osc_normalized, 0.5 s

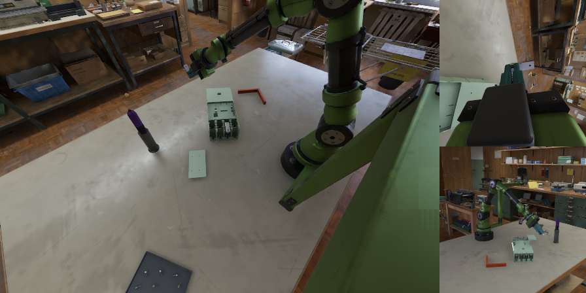R 575 82 192, 75 9 -65, 66 -3 75, 7. Camera 31 449 536, 41 -41 -81, -71 -71 0

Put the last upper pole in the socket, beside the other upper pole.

[-0.393, 0.128, -0.088, 0.169, 0.418, -0.293, 0.99]
